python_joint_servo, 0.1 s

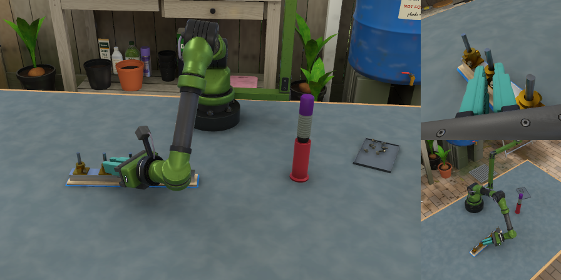R joints -2 60 -7 85 -88 107 -69, 376 -205 55, -49 -83 -27, -86 50 1, 12. Camera 1293 145 668, -86 -10 -50, -11 99 -1
arm.servo_j([-0.037, 1.039, -0.126, 1.490, -1.542, 1.875, -1.196])
arm.gripper.move(0.012)

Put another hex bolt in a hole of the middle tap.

arm.servo_j([-0.060, 1.023, -0.127, 1.479, -1.542, 1.889, -1.219])
arm.gripper.move(0.024)
